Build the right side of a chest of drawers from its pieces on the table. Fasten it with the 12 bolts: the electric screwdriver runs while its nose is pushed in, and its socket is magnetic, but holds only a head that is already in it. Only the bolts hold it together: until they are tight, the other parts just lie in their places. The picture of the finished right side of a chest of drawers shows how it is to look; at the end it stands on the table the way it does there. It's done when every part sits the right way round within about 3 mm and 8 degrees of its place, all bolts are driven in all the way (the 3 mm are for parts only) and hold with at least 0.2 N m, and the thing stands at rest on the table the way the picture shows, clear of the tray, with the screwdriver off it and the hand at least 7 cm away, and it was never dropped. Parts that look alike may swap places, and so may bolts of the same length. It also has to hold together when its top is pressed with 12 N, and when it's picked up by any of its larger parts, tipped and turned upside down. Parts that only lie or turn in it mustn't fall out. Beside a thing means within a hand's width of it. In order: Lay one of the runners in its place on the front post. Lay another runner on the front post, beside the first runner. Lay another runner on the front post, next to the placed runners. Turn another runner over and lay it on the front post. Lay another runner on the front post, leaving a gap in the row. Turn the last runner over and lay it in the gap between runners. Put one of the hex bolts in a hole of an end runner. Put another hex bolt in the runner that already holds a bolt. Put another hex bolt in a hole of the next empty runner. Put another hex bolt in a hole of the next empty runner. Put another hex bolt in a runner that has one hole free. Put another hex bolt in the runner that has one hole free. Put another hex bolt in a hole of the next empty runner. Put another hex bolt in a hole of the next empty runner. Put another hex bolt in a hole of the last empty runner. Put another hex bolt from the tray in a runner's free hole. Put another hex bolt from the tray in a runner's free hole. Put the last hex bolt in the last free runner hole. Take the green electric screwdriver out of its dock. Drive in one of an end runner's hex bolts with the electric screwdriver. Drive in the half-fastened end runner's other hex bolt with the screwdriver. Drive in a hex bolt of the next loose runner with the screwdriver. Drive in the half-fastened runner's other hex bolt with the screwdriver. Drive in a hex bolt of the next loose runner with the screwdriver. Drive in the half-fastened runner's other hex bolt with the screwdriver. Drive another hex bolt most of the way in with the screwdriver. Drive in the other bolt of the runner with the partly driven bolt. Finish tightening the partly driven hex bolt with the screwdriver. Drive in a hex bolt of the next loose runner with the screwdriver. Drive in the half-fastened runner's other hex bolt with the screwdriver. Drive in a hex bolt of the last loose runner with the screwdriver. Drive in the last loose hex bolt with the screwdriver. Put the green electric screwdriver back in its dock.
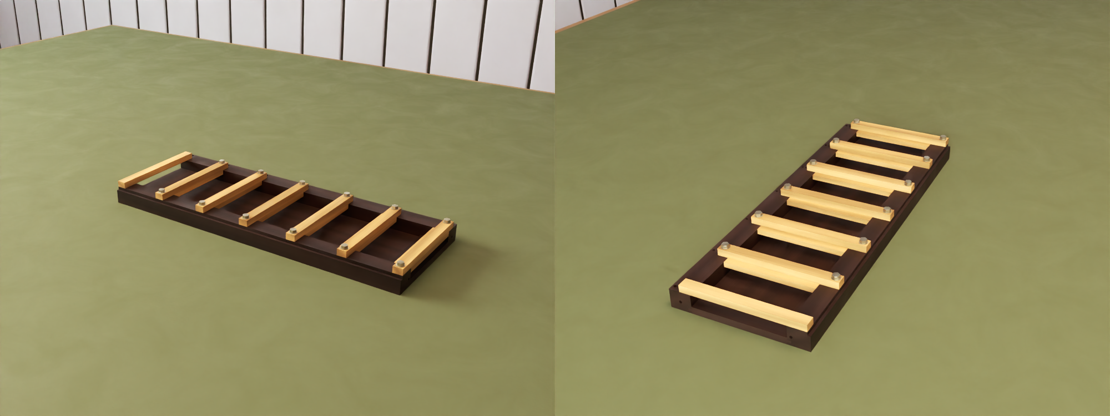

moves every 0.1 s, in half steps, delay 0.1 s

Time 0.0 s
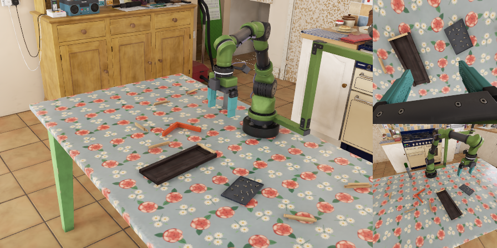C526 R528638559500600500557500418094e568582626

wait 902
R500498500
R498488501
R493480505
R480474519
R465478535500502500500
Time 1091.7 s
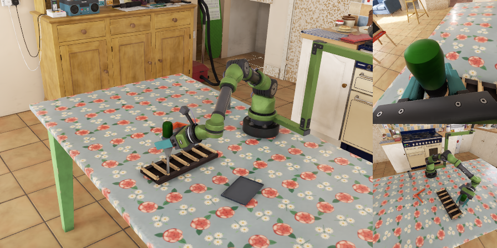C526 R474669558420545539543499590042e547614603

hold
R500510500500500500500
hold
hold
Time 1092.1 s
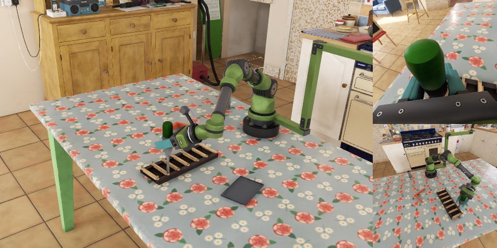C526 R474669558420545539543499590042e547614603

R501512502
hold
hold
hold
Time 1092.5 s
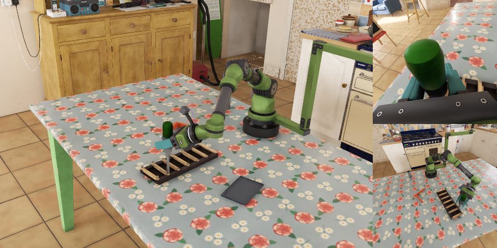C526 R474669558419545538543499590042e547613603

hold
hold
hold
hold
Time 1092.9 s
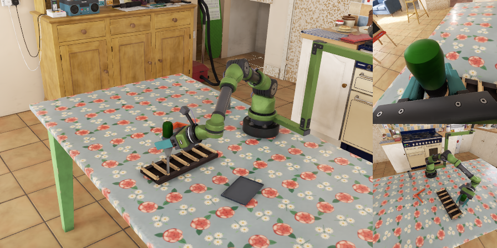C526 R474669558419545538543500590042e547613603

hold
hold
hold
hold
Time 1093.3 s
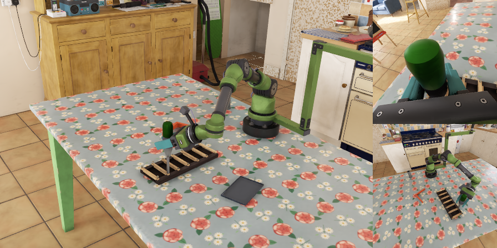C526 R474669558419545538543500590042e547613603

hold
hold
hold
hold
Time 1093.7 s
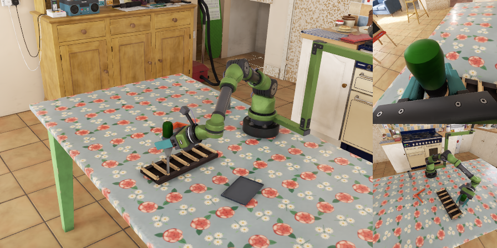C526 R474669558419545538543500590042e547613603

hold
hold
hold
hold
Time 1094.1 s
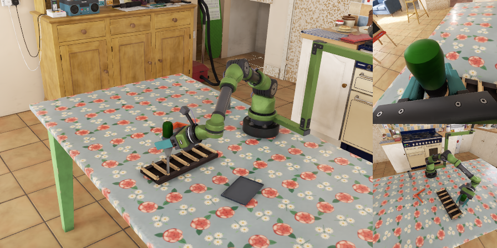C526 R474669558419545539543500590042e547613603

hold
hold
hold
hold
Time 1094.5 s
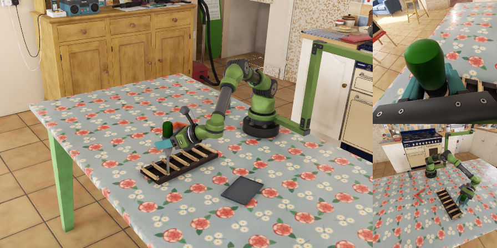C526 R474669558419545539543500590042e547613603

hold
hold
hold
hold
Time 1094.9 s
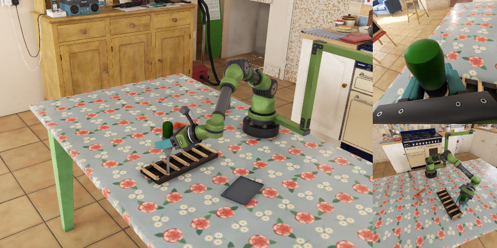C526 R474669558419545539543500590042e547613603

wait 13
R499508503497500499500
R498500505495500498500
R491496510491500493500
R486504517486500487500
R482510523480500483500e468480546
